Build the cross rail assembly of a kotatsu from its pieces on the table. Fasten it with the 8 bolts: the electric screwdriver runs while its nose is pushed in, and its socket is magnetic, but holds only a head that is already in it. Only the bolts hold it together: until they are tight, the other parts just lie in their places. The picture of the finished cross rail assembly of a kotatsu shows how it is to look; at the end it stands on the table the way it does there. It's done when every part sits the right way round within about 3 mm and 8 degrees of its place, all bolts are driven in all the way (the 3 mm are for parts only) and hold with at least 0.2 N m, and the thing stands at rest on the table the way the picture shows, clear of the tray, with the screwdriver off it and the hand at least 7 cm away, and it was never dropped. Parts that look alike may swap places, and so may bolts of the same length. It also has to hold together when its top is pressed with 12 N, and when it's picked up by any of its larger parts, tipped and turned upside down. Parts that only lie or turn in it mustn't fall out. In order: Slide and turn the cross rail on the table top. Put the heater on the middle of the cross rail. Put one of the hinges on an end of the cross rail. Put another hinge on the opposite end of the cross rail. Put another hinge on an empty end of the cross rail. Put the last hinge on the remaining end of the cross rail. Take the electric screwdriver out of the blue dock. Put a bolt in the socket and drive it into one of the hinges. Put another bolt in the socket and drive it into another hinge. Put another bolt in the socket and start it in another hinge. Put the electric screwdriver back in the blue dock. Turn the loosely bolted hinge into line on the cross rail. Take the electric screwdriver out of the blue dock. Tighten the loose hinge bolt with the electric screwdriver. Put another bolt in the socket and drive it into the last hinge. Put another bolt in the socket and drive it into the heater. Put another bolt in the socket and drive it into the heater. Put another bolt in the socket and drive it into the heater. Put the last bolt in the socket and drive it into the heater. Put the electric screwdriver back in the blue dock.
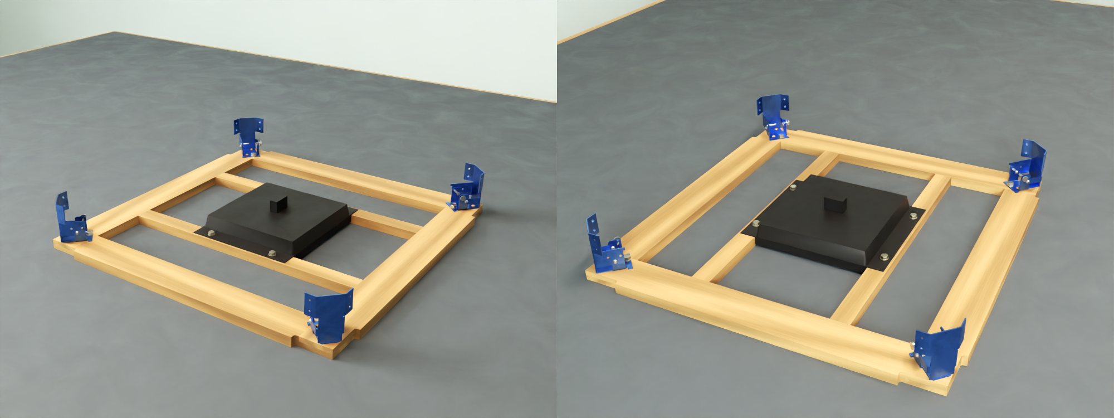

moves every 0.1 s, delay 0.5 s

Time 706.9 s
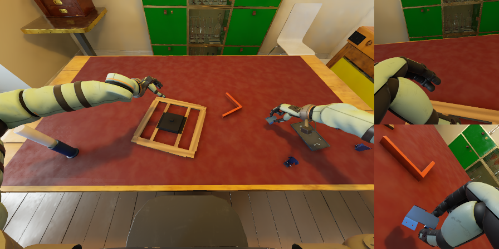C557 R598612337493599513450485585009t514524604i513554605m505538553e630548248 L469590355559577525530508405046t513490604i518431605m503432605e386554283 E500546

R458482487487498511500 L530497467524510499500t501486497i500509498e513533495
R457483488488498511500 L531496468524511500500m500505499
R457482489488498511500 L532496468524511500500t500494498i500505499m500504499
R457482489487499510500 L531498468524510500500e518523499
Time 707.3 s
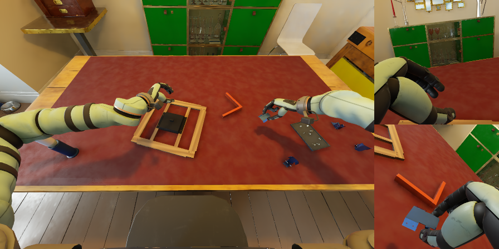C557 R581603332479598495450494586009t513524604i513554605m505538553e629546251 L482587342563566542517541410027t513481605i518441605m503441605e388568281 E500546

R460484489488499509500 L530498469524510500500t499510503i500495502m500498501
R465486489490498509500 L530496469524511500500i500493502
R473489491492499507500t502512497 L530496472523511500500e521509509
R482492494495499505500e495501510 L532498476522510500500
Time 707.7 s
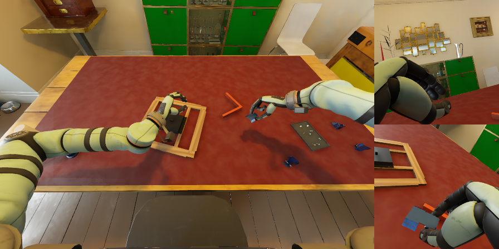C557 R562596327465591476448502585009t513524604i513554605m505538553e627548258 L497585328570549553503571430008t514468602i518449603m503446604e394582279 E500546

R490494497 L531499485517507500500
R496496499499500501500 L528500496510505500500
L522502503505503501500
L515501505
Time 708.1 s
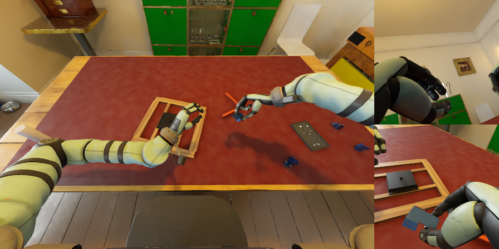C557 R546590322455580460445510583009t513524604i513554605m505538553e624551265 L511584315577529556494591460016t513474604i518446605m503445605e403589281 E500546

L507500504e509499505
L501499501
hold
hold
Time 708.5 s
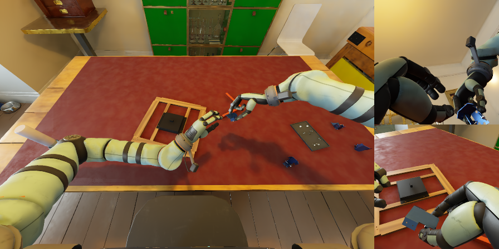C557 R542588321452577457444512582009t514524604i513554605m505538553e623550266 L524584310582518554491598481020t513477604i518444605m503445605e413591285 E500546

hold
hold
hold
hold
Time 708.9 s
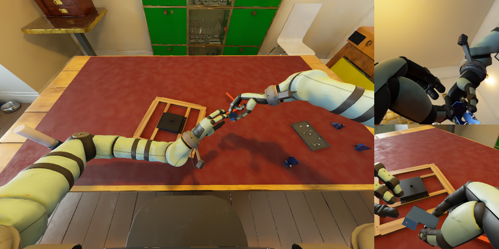C557 R542588321452577457445512582009t514524604i513554605m505538553e623550266 L527584312583518553491598482020t513477604i518444605m503445605e415590287 E500546

hold
hold
hold
hold
hold
Rt501512496
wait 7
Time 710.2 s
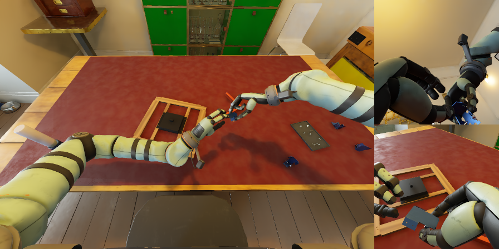C557 R542588321452577457445512582009t514524604i513554605m505538553e623550266 L527584312583518553491598482020t513477604i518444605m503445605e415590287 E500546

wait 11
L501500500500500499500
L504501503499500499500
L506502505499500499500
L507502506499500498500
L507501505
L506500503
L505500503
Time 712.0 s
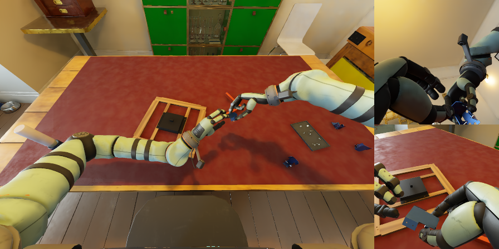C557 R542588321452577457445512582009t514524604i513554605m505538553e623550266 L528585312583518553491598481020t513477604i518444605m503445605e417591287 E500546

L504499502
L502499501
hold
hold
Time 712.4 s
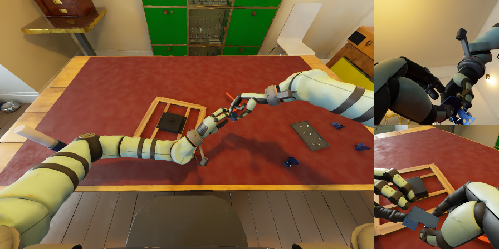C557 R542588321452577457445512582009t514524604i513554605m505538553e623550266 L531586315583517553493598480020t513477604i518444605m503445605e420592287 E500546

hold
hold
Lt500498500i500501500m500501500
Lt500494500i500504500m500504500
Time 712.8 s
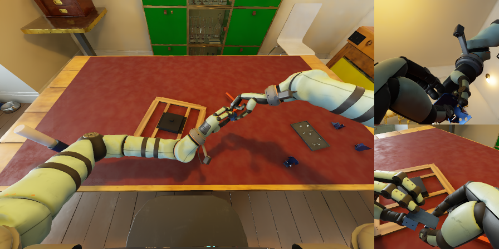C557 R542588321452577457445512582009t514524604i513554605m505538553e623550266 L533586316583517553493598480020t513477604i518444605m503445605e422592287 E500546

hold
Lt500495500i500504500m500504500
Lt500495500i500504500m500504500
Lt500496500i500504500m500504500
Lt500495500i500505500m500504500
Lt500495500i500505500m500505500
Lt500495500i500505500m500504500
Li500505500m500505500
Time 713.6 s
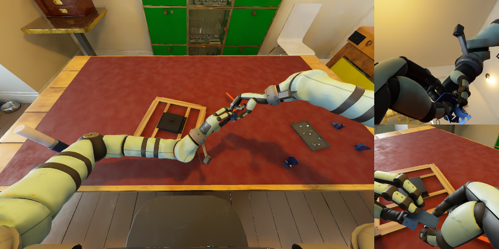C557 R542588321452577457445512582009t514524604i513554605m505538553e623550266 L533586316583517553493598480010t513471605i518448605m503449605e422592287 E500546

Lt500497499i500502500m500500499
Lt501492497i499504498m500501499
Lt501487494i499507496m501503498
Lt501486494i499508496
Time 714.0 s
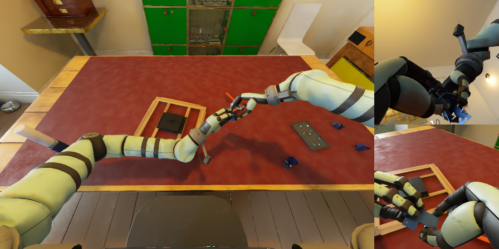C557 R542588321452577457445512582009t514524604i513554605m505538553e623550266 L533586316583517553493598480000t513466605i518454605m503454605e422592287 E500546

Li500509496m501505498
Lm500505498
hold
hold
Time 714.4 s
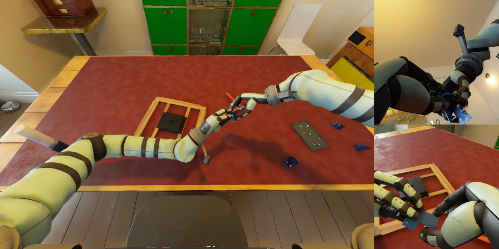C557 R542588321452577457445512582009t513524604i513554605m505538553e623550266 L533586316583517553493598480000t513465605i517455606m503454605e422592287 E500546

hold
Lt502487495
hold
hold
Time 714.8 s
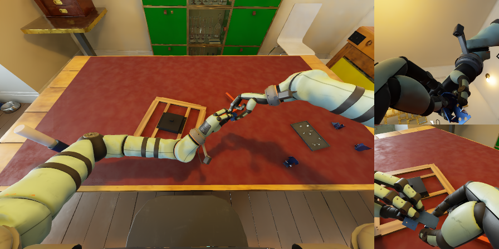C557 R542588321452577457445512582009t514524604i513554605m505538553e623550266 L533586316583517553493598480000t513464604i519455605m504455605e422592287 E500546

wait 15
Lt502487495
hold
hold
Rt502512497
Lm500505497
hold
hold
hold
hold
hold
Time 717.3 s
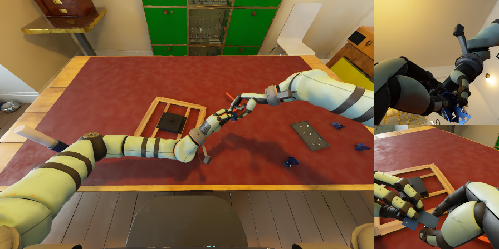C557 R542588321452577457445512582009t514524604i513554605m505538553e623550266 L533586316583517553493598480000t513464604i519455605m503455605e422592287 E500546

hold
Rt501512496
hold
hold
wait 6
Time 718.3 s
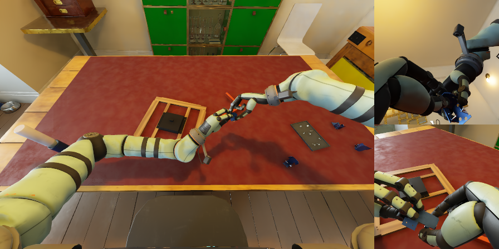C557 R542588321452577457444512582009t514524604i513554605m505538553e623550266 L533586316583517553493598480000t513464604i519456605m503455605e422592287 E500546

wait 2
Rt501508498i501493498 Li498509496
Rt500502500i500498500
Rt500499500i500501500 Lm501505498
Rt500499500i500501500
Rt500498500i500502500 Li500509497
Rt500498500i500502500
Rt500493500i500507500m500499502 Lm500504498
Rt500493500i500508500m500500505
Rt499494500m500500505 Li499509496
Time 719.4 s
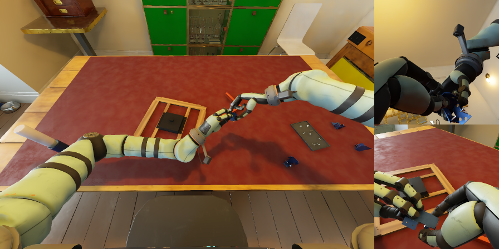C557 R542588321452577457445512582011t514523604i513555605m505538553e623550266 L533586316583517553493598480000t513464604i517455605m504455605e422592287 E500546

Rm500500505
Ri499501500m500500504
Rm500499504
R500498499m500499503
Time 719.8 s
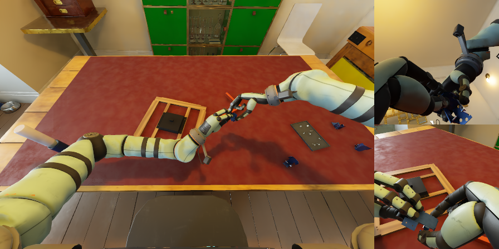C557 R542588321452577457445512582017t514519604i513559605m505538553e623550266 L533586316583517553493598480000t513464604i518455605m504456605e422592287 E500546

R502494501
R505490504m500500501
R508486507
R511482509
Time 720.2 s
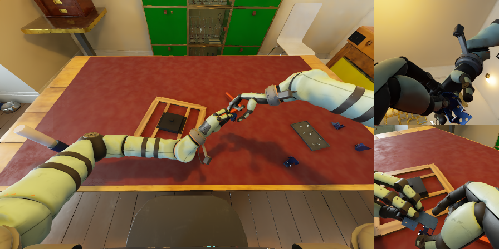C557 R542588321452577457445512582024t513515604i513564605m505537560e623550266 L533586316583517553493598480000t513464604i517456605m504456605e422592287 E500546

R515479510501500499500
R520482509503500497500
R526498504506499494500
R529513499509498491500
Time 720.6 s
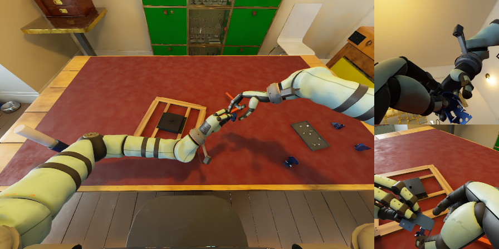C557 R544586323452577457445512582024t513514604i512564605m505537562e623549266 L533586316583517553493598480000t513464604i517456605m504456605e422592287 E500546

R528518496509498490500
R523517496508498491500
R515512497505499493500
R508506498503499496500
